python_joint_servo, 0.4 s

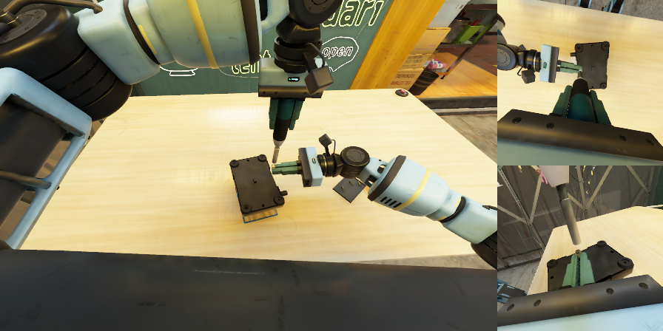R joints 73 48 -69 100 142 -42 94, 468 -68 173, 0 98 -20, 100 0 0, 4. L joints 126 1 -82 77 101 -101 78, 471 -59 343, 0 0 -100, 0 100 0, 32. Torso joints 435. Base. Camera 173 3 578, 60 2 -80, 4 -100 0
right.servo_j([1.269, 0.840, -1.202, 1.748, 2.477, -0.729, 1.641])
right.gripper.move(0.004)
left.servo_j([2.205, 0.018, -1.432, 1.347, 1.756, -1.758, 1.361])
left.gripper.move(0.032)
torso.move(0.435)
base.move(0.000, 0.000, 0.000)

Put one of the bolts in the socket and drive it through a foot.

right.servo_j([1.269, 0.841, -1.202, 1.747, 2.477, -0.729, 1.639])
right.gripper.move(0.000)
left.servo_j([2.199, 0.022, -1.435, 1.360, 1.750, -1.752, 1.369])
left.gripper.move(0.000)
